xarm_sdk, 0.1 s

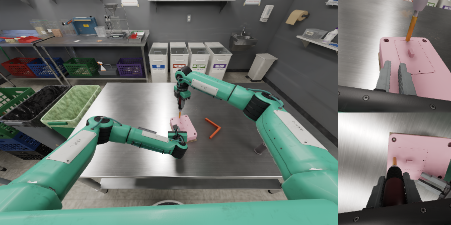R 702 -98 205, 0 0 -100, -88 -47 0, 30. L 598 -67 84, 91 -3 -41, -4 -100 0, 14. Base. Camera 138 -4 709, 70 -2 -72, -3 -100 0
right.set_servo_cartesian([701.7, -98.2, 204.7, -180.0, 0.2, -61.9])
right.set_gripper_position(230)
left.set_servo_cartesian([597.6, -67.5, 83.5, -179.7, -66.1, -2.4])
left.set_gripper_position(109)
base.move(0.0, 0.0, 0.0)

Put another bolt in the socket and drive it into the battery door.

right.set_servo_cartesian([701.3, -100.2, 204.5, -180.0, 0.3, -61.9])
right.set_gripper_position(74)
left.set_servo_cartesian([597.6, -67.7, 83.8, -179.7, -66.1, -2.4])
